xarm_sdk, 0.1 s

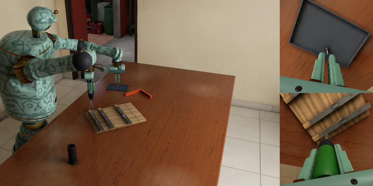R 374 -74 183, 1 0 -100, 0 -100 0, 34. L 534 355 40, 0 0 -100, -100 2 0, 8. Base. Camera 504 -1623 937, 9 89 -45, 100 -10 1
right.set_servo_cartesian([373.6, -73.6, 183.4, 179.9, -0.7, 0.1])
right.set_gripper_position(260)
left.set_servo_cartesian([534.2, 355.2, 40.4, 180.0, -0.2, -91.1])
left.set_gripper_position(65)
base.move(0.0, 0.0, 0.0)

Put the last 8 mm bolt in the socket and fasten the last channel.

right.set_servo_cartesian([373.5, -73.5, 184.4, 179.9, -0.7, 0.1])
right.set_gripper_position(0)
left.set_servo_cartesian([533.6, 354.7, 38.9, 180.1, -0.3, -91.2])
left.set_gripper_position(71)
